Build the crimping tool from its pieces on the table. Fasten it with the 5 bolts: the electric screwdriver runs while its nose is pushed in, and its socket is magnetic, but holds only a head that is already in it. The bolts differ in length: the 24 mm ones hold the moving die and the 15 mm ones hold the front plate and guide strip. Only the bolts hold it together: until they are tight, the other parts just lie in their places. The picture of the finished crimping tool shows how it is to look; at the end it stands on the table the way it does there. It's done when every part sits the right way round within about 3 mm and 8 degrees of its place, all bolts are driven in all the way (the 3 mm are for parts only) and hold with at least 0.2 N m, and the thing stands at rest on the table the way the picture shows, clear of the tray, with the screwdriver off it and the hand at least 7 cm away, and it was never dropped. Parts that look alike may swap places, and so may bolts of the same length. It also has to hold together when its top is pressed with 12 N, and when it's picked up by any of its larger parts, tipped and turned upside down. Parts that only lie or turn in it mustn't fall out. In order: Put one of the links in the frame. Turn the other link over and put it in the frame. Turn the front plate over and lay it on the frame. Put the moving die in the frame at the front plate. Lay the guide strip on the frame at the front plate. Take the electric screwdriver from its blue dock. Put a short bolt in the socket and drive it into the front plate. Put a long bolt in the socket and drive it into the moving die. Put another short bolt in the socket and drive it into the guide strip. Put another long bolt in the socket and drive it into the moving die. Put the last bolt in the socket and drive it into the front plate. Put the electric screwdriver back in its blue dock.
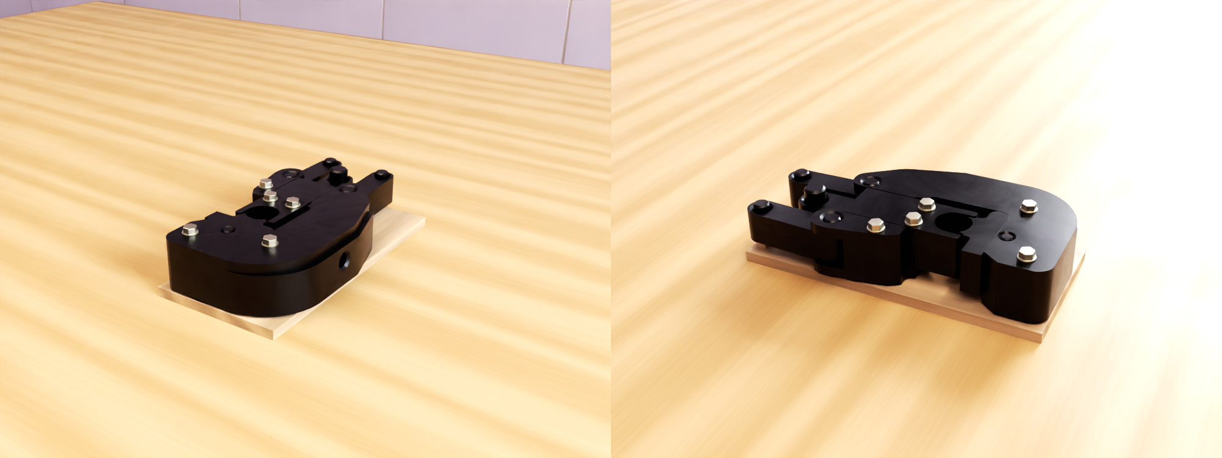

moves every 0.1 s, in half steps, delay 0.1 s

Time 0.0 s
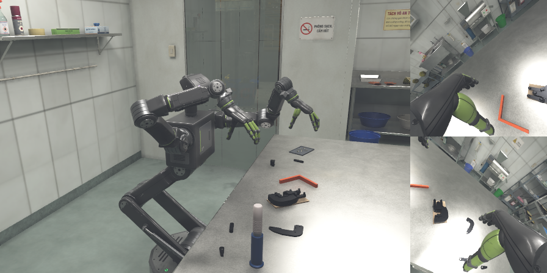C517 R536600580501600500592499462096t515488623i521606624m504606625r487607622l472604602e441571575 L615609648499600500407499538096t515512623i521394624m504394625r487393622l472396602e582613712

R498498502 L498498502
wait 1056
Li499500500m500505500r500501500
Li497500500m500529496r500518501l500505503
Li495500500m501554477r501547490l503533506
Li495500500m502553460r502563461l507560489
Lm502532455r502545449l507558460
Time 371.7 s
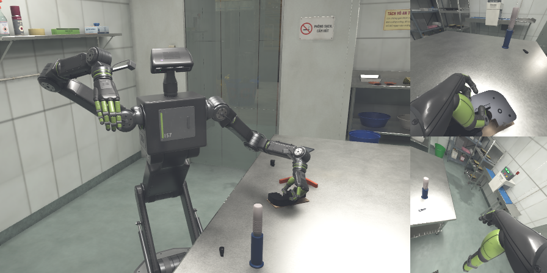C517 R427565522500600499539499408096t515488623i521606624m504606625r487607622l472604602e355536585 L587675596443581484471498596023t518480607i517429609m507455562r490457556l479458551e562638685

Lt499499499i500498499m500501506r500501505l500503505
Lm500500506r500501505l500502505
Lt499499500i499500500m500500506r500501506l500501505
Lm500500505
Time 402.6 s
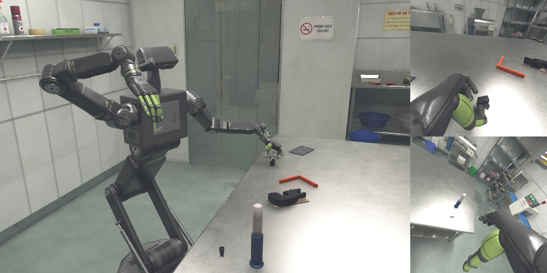C517 R452565543501600499571499430096t515488623i521606624m504606625r487607622l472604602e361536573 L595673714478573435405500533016t517475606i517431607m506457574r490460566l479461559e509632754

L504488507
L502494502
hold
hold
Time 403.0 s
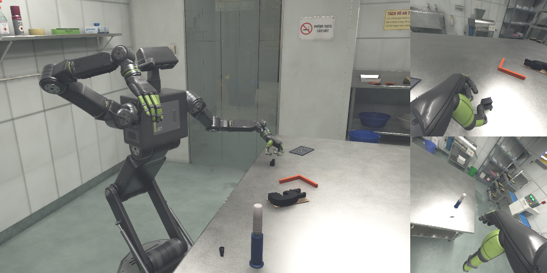C517 R452565543501600499571499430096t515488623i521606624m504606625r487607622l472604602e361536573 L596671716478573435405500533016t517475606i517431607m506457574r490460566l479461559e509631754

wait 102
Ri499500500m500492500r500498500
Ri497500500m500470494r500475500l501490505
Ri495500500m501447474r501445484l504460505
Ri495500500m502448453r502440459l507438484
Rm502469457r502461446l506447457
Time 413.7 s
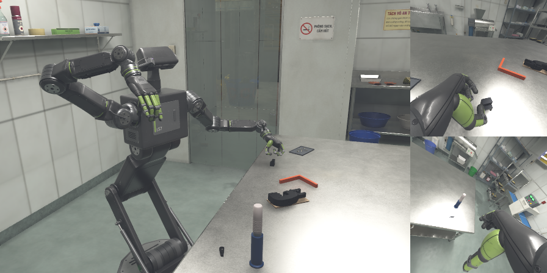C517 R452565543501600499571499430081t515488623i517605624m505563610r488565615l474578610e361536573 L596671716478573435405500533016t517475606i517431607m506457574r490460566l479461559e509631754

Rr502486464l503474456
Rr501498487l500497472
Rm500500497r500500498l500501493
Rm500500499r500501496l501501496
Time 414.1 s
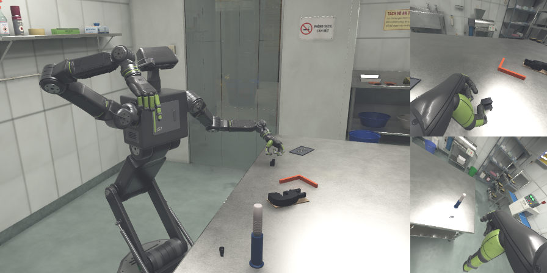C517 R451565543501600499571499430072t515488623i515605624m506544575r490539570l478539562e361536573 L596671716478573435405500533016t517475606i517431607m506457574r490460566l479461559e509631754

hold
Rr500500498
Rr500500499l500500499
hold
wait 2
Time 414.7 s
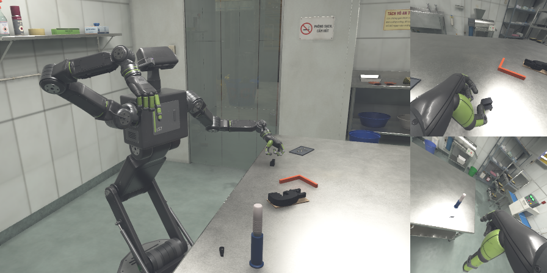C517 R452565543501600499571499430072t515488623i515605624m506544575r490540566l479539560e361536573 L596671716478573435405500533016t517475606i517431607m506457574r490460566l479461559e509631754

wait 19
L500494498
L497478495500502498500
L493458485501506496500
L482442467504514491500
L474436448507522484500
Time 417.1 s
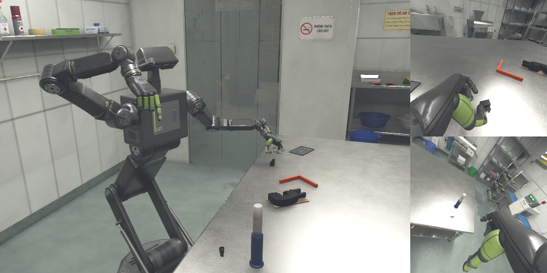C517 R452565543501600499571499430072t515488623i515605624m506544575r490540566l479539560e361536573 L595667715478573436406502534016t517475606i517431607m506457574r490460566l479461559e509630755

L468438438508526482500
L466440432510528479500
L464440428510530479500e502484510
L462440429508530480500
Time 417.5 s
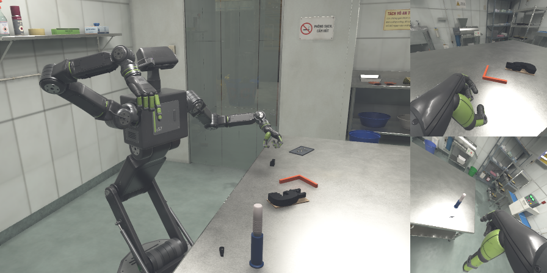C517 R451565543501600499571499430072t515488623i515605624m506544575r490540566l479539560e361536573 L588652701477581447417512554016t517475606i517431607m506457574r490460566l479461559e508627758

L462442429508528480500
L464444428508528480500
L464446428508528480500
L462444431508530480500e531474501
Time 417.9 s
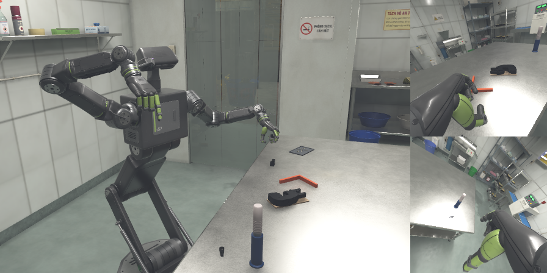C517 R451565543501600499571499430072t515488623i515605624m506544575r490540566l479539560e361536573 L580640686480588457433519571016t517475606i517431607m506457574r490460566l479461559e512624758

L460446431508530480500
L460448431508528480500
L462446431507528478500
L462446431508528480500
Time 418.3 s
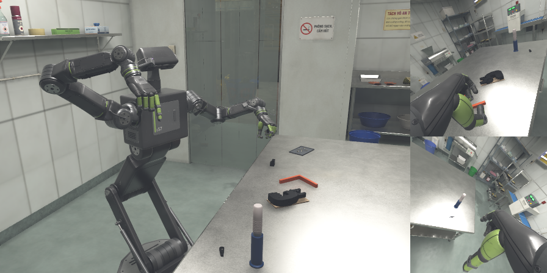C517 R451565543501600499571499430072t515488623i515605624m506544575r490540566l479539560e361536573 L573631673485593466450523584016t517475606i517431607m506457574r490460566l479461559e518619758

L462444431508528480500
L464444432508528480500
L465448436508528480500
L467456442506526482500
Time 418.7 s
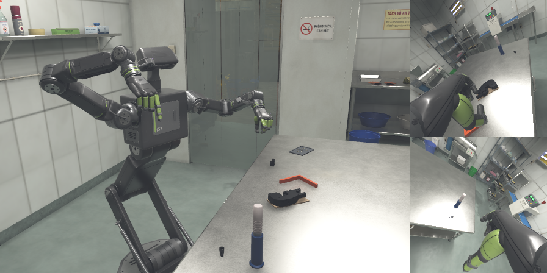C517 R452565543501600499571499430072t515488623i515605624m506544575r490540566l479539560e361536573 L565619659494597475473523594016t517475606i517431607m506457574r490460566l479461559e530606755

L472464455505518487500
L481474469504512491500
L491486486
L497496497
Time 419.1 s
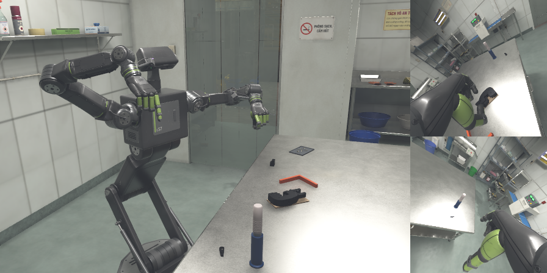C517 R451565542501600499571499430072t515488623i515605624m506544575r490540566l479539560e361536573 L559611648502598480490520598016t517475606i517431607m506457574r490460566l479461559e538589751

L498500500498500500500
hold
L500498500
hold
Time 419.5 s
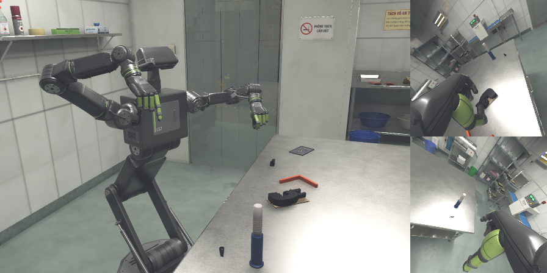C517 R452565543501600499571499430072t515488623i515605624m506544575r490540566l479539560e361536573 L559611648501598480490521597016t517475606i517431607m506457574r490460566l479461559e538589752

L500498500 B500502501
B500506503
B501513505
B501520508
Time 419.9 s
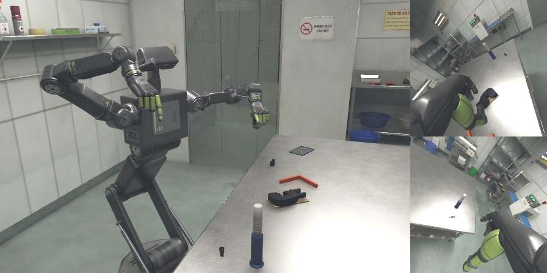C517 R454566544501600499572499430072t515488623i515605624m506544575r490540566l479539560e364536574 L560611651502598480490520597016t517475606i517431607m506457574r490460566l479461559e539589754

B501527510
B501533513
B501538515
B501543518
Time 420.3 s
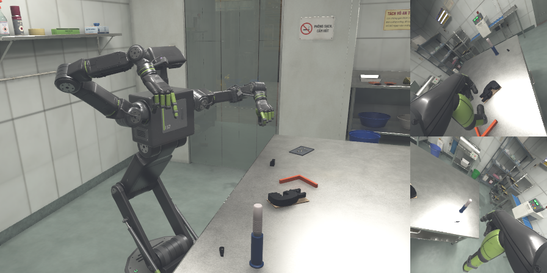C517 R469565555501600499574499433072t515488623i515605624m506544575r490540566l479539560e377536581 L571611665502598480486520597016t517475606i517431607m506457574r490460566l479461559e545589768

B501548520
B501553522
B501557523
B501560524
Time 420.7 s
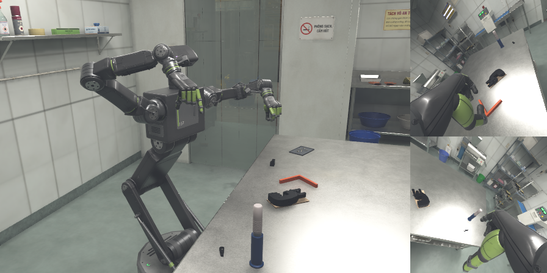C517 R491566572501600499579499438072t515488623i515605624m506544575r490540566l479539560e398536593 L587611690504598480480520596016t517475606i517431607m506457574r490460566l479461559e554589790

B501562525
B501564526
B501566526
B501566527
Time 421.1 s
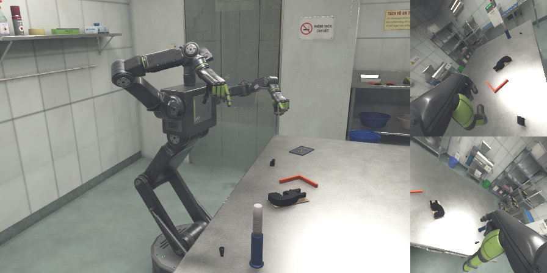C517 R518566597501600499583499444072t515488623i515605624m506544575r490540566l479539560e423536610 L604611721505598480472520594016t517475606i517431607m506457574r490460566l479461559e564589819

B501566527
B501565526
B501564525
B501562525
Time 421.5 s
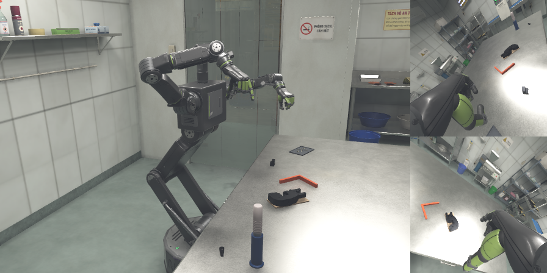C517 R543565625501600499587499451072t515488623i515605624m506544575r490540566l479539560e447536630 L619611755507598481465521591016t517475606i517431607m506457574r490460566l479461559e571589849

B501559524
B501555523
B501551521
B501547519
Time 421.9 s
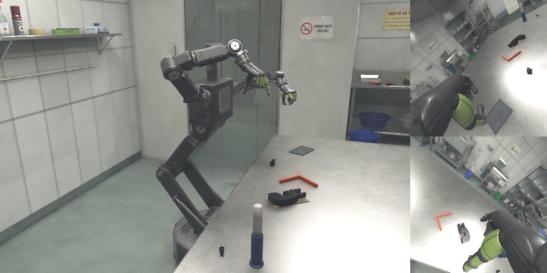C517 R562565650501600499590499457072t515488623i515605624m506544575r490540566l479539560e467536648 L629611785508598481459521589016t517475606i517431607m506457574r490460566l479461559e575589875

B501542517
B501537515
B501531512
B501524510
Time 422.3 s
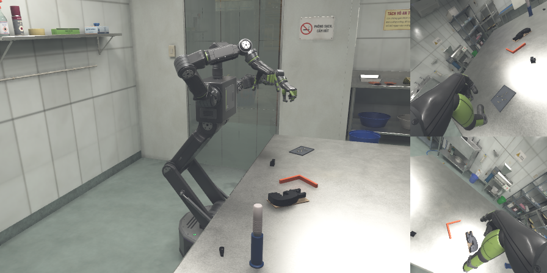C517 R574565667501600499592499462072t515488623i515605624m506544575r490540566l479539560e479536661 L635611806509598481455521587016t517475606i517431607m506457574r490460566l479461559e577589893

B501518507
B501512505
hold
hold
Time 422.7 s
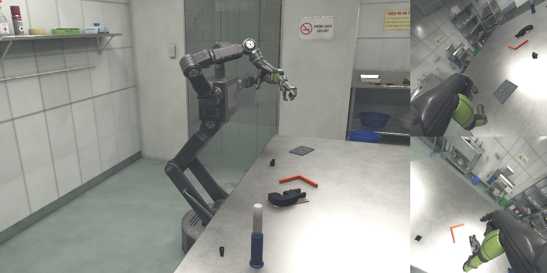C517 R579565673501600499593499463072t515488623i515605624m506544575r490540566l479539560e483536665 L637611812509598481453521586016t517475606i517431607m506457574r490460566l479461559e577589899

hold
hold
hold
hold
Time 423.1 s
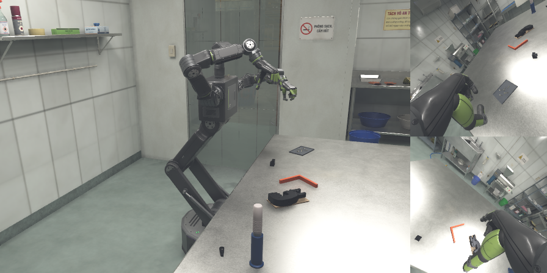C517 R578565672501600500593499463072t515488623i515605624m506544575r490540566l479539560e483536665 L636611812509598482453520586016t517475606i517431607m506457574r490460566l479461559e577589899

hold
hold
hold
hold
hold
